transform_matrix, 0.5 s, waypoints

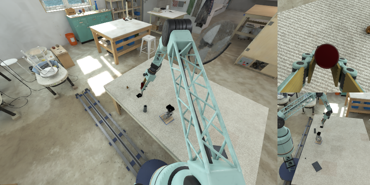R 844 348 143, -18 35 -92, 89 45 -1, 34. Base. Head 12 50. Camera 55 226 1014, 63 13 -77, 21 -98 0
matrix: -0.413 0.892 -0.181 0.844 0.823 0.451 0.345 0.348 0.389 -0.006 -0.921 0.143; gripper: 0.034
base: 0.000 0.000 0.000
head: 0.210 0.874

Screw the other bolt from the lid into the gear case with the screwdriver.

matrix: -0.412 0.895 -0.174 0.843 0.824 0.447 0.348 0.349 0.389 0.000 -0.921 0.140; gripper: 0.020
base: 0.000 0.001 0.000
head: 0.201 0.878
